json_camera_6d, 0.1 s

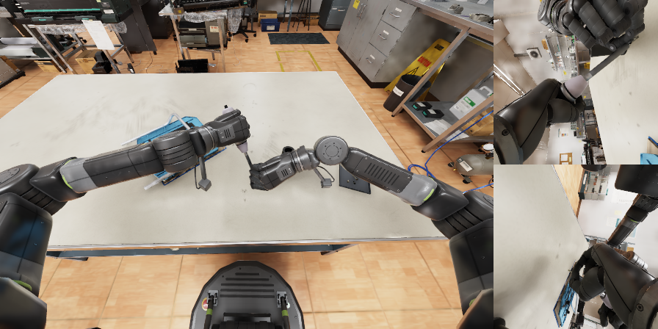R 20 31 508, -63 -5 78, -62 63 -46, 0, tips 20 43 106, 20 50 107, 7 45 63, -10 43 56, -22 42 51. L -23 -113 500, 7 -41 91, -97 18 16, 0, tips 35 -62 104, 20 -35 72, 5 -34 71, -9 -29 67, -21 -28 66. Base. Camera 1252, 0 -59 -81
{"right": {"position": [0.020, 0.031, 0.508], "rotation": [0.467, 0.773, 0.430, -0.624, 0.633, -0.459], "gripper": 0.000, "thumb": [0.020, 0.043, 0.106], "index": [0.020, 0.050, 0.107], "middle": [0.007, 0.045, 0.063], "ring": [-0.010, 0.043, 0.056], "little": [-0.022, 0.042, 0.051]}, "left": {"position": [-0.023, -0.113, 0.500], "rotation": [0.229, 0.893, 0.388, -0.971, 0.179, 0.161], "gripper": 0.000, "thumb": [0.035, -0.062, 0.104], "index": [0.020, -0.035, 0.072], "middle": [0.005, -0.034, 0.071], "ring": [-0.009, -0.029, 0.067], "little": [-0.021, -0.028, 0.066]}, "base": [0.000, 0.000, 0.000]}

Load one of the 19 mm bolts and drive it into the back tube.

{"right": {"position": [0.019, 0.028, 0.507], "rotation": [0.465, 0.773, 0.432, -0.625, 0.632, -0.459], "gripper": 0.000, "thumb": [0.021, 0.060, 0.093], "index": [0.023, 0.034, 0.094], "middle": [0.007, 0.045, 0.063], "ring": [-0.010, 0.043, 0.056], "little": [-0.022, 0.042, 0.052]}, "left": {"position": [-0.022, -0.111, 0.499], "rotation": [0.230, 0.891, 0.392, -0.970, 0.178, 0.163], "gripper": 0.000, "thumb": [0.034, -0.065, 0.102], "index": [0.021, -0.045, 0.055], "middle": [0.005, -0.045, 0.056], "ring": [-0.011, -0.043, 0.054], "little": [-0.022, -0.040, 0.047]}, "base": [0.000, 0.000, 0.000]}
